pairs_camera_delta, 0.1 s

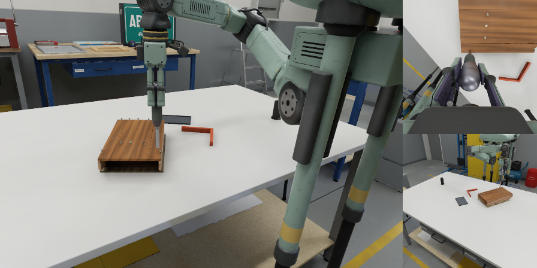R -123 -101 769, -5 91 40, -8 -41 91, 33. Base. Camera 460, 5 -91 -40

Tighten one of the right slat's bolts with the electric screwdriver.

position x=+0 y=+1 z=+1 rotation rx=-0.1 ry=-0.1 rz=+0.2 grip=-18 | base forward=+0 left=+0 turn_left=+0.0
